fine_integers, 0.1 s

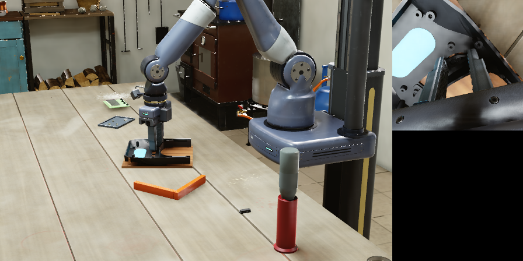R 479 -40 27, 0 -1 -100, -73 -68 1, 28. Base. Camera 966 1583 604, -34 -89 -30, -94 35 -1
47862,-4039,2697,28719,-12542,28,2761,0,0,0

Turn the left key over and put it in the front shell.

47966,-4123,2549,28724,-12548,14,2498,0,0,0
